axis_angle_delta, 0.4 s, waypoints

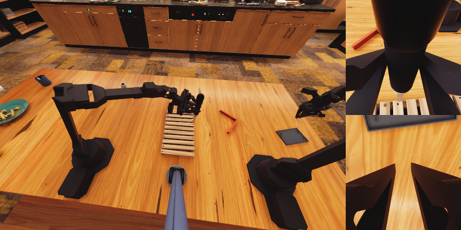R 388 -691 101, 4 7 -100, -22 97 6, 17. L 299 -82 197, -9 -90 -43, -100 10 0, 29. Camera -87 8 659, 58 6 -81, 11 -99 0

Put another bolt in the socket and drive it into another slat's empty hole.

right position: -2.5 -4.2 -4.4; rotation: -0.73 0.32 0.60 5.6; gripper: 1.7
left rotation: 0.76 -0.43 -0.48 0.1; gripper: 2.5
